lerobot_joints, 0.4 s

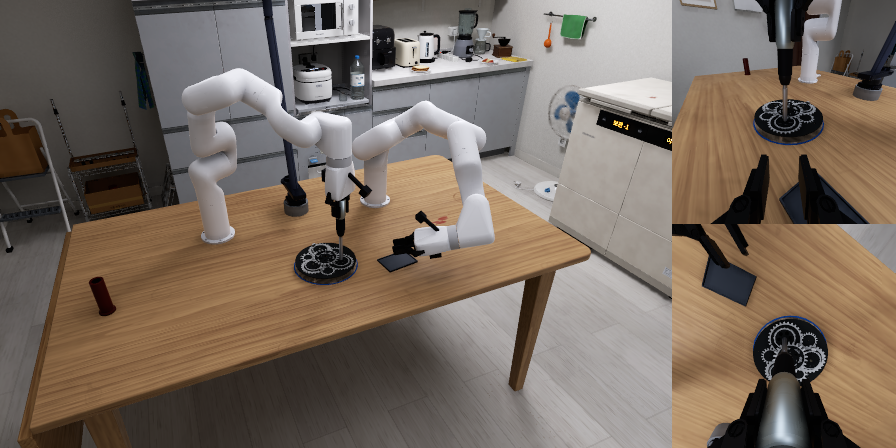R joints 32 9 12 105 -2 66 12, 438 22 232, -1 0 -100, 53 -85 -1, 34. L joints -30 55 32 87 33 91 -134, 536 187 103, -48 -84 -26, -87 50 0, 30. Camera 1560 -420 902, -80 30 -52, 37 93 -3
{"right_j1.pos": 31.6, "right_j2.pos": 9.2, "right_j3.pos": 12.0, "right_j4.pos": 105.2, "right_j5.pos": -1.6, "right_j6.pos": 66.3, "right_j7.pos": 12.0, "right_grip.pos": 38, "left_j1.pos": -30.4, "left_j2.pos": 54.8, "left_j3.pos": 31.8, "left_j4.pos": 87.4, "left_j5.pos": 33.2, "left_j6.pos": 91.2, "left_j7.pos": -134.1, "left_grip.pos": 34}

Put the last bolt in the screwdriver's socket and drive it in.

{"right_j1.pos": 31.5, "right_j2.pos": 8.9, "right_j3.pos": 12.0, "right_j4.pos": 106.9, "right_j5.pos": -1.5, "right_j6.pos": 64.4, "right_j7.pos": 11.9, "right_grip.pos": 25, "left_j1.pos": -30.4, "left_j2.pos": 54.8, "left_j3.pos": 31.8, "left_j4.pos": 87.3, "left_j5.pos": 33.2, "left_j6.pos": 91.2, "left_j7.pos": -134.1, "left_grip.pos": 34}
